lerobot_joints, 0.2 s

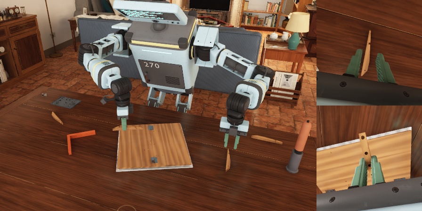R joints 123 9 -102 73 -84 79 129, 566 -13 81, 0 1 -100, -91 -42 -1, 10. L joints 91 67 -61 91 -101 92 -158, 510 468 65, 0 0 -100, -3 100 0, 30. Torso joints 361. Base. Camera 1484 485 784, -82 -29 -50, -34 94 1
{"right_j1.pos": 123.3, "right_j2.pos": 8.8, "right_j3.pos": -102.5, "right_j4.pos": 73.5, "right_j5.pos": -83.7, "right_j6.pos": 79.1, "right_j7.pos": 128.7, "right_grip.pos": 9, "left_j1.pos": 90.7, "left_j2.pos": 67.5, "left_j3.pos": -60.8, "left_j4.pos": 91.3, "left_j5.pos": -100.9, "left_j6.pos": 91.5, "left_j7.pos": -157.7, "left_grip.pos": 27, "t1.pos": 361.4, "forward.pos": 0.0, "left.pos": 0.0, "turn_left.pos": 0.0}

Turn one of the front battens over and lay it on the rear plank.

{"right_j1.pos": 123.2, "right_j2.pos": 8.8, "right_j3.pos": -102.5, "right_j4.pos": 73.4, "right_j5.pos": -83.7, "right_j6.pos": 79.1, "right_j7.pos": 128.7, "right_grip.pos": 0, "left_j1.pos": 90.8, "left_j2.pos": 66.5, "left_j3.pos": -61.0, "left_j4.pos": 89.8, "left_j5.pos": -101.3, "left_j6.pos": 91.4, "left_j7.pos": -158.3, "left_grip.pos": 16, "t1.pos": 361.4, "forward.pos": 0.0, "left.pos": 0.0, "turn_left.pos": 0.0}
